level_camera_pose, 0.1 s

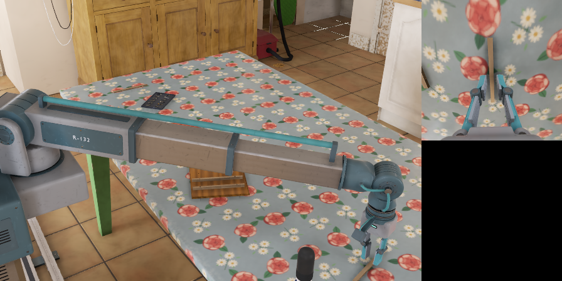R 391 879 940, 0 100 0, -72 0 69, 20. Base. Camera 914, -1 50 87, 100 2 0
R598720485500600500428500569020 B500500500

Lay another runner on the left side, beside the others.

R598724485500600500428500569020
